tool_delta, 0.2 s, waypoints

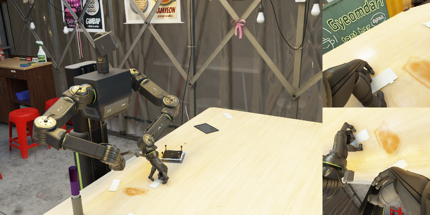R -214 704 1434, 4 0 100, 0 100 0, 22, tips 13 22 105, 20 56 106, 5 57 106, -8 34 55, -18 33 50. L -55 838 1421, -15 96 -22, -85 -1 53, 30, tips 13 -10 91, 13 -69 91, 5 -37 62, -8 -34 56, -18 -33 50. Base. Camera 837, -1 31 95, 100 5 0

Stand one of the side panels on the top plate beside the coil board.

R500500500500500500499t500500500i500500500m500500500r500500500l500500500 L499501502500500500496t501495500i501504500m500500500r500500500l500500500
